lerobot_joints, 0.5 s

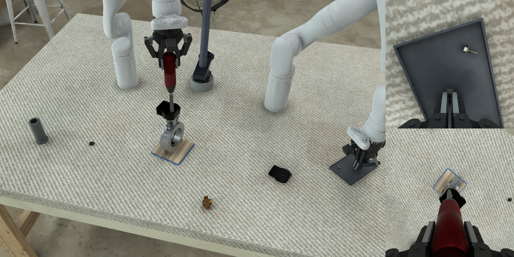R joints 39 23 -5 60 2 96 -21, 417 -15 403, 1 0 -100, 38 -92 0, 35. L joints -59 41 -17 112 22 30 86, 340 635 28, 0 0 -100, -86 -52 0, 3. Camera 1250 253 989, -69 -16 -70, -23 97 0
{"right_j1.pos": 39.0, "right_j2.pos": 22.9, "right_j3.pos": -4.6, "right_j4.pos": 60.4, "right_j5.pos": 2.3, "right_j6.pos": 96.4, "right_j7.pos": -20.5, "right_grip.pos": 41, "left_j1.pos": -59.3, "left_j2.pos": 40.5, "left_j3.pos": -16.7, "left_j4.pos": 112.2, "left_j5.pos": 21.7, "left_j6.pos": 30.3, "left_j7.pos": 86.5, "left_grip.pos": 3}

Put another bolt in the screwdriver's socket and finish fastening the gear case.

{"right_j1.pos": 38.9, "right_j2.pos": 22.5, "right_j3.pos": -4.8, "right_j4.pos": 58.9, "right_j5.pos": 2.2, "right_j6.pos": 97.5, "right_j7.pos": -19.6, "right_grip.pos": 29, "left_j1.pos": -59.6, "left_j2.pos": 39.2, "left_j3.pos": -17.4, "left_j4.pos": 112.1, "left_j5.pos": 21.1, "left_j6.pos": 31.8, "left_j7.pos": 86.7, "left_grip.pos": 0}
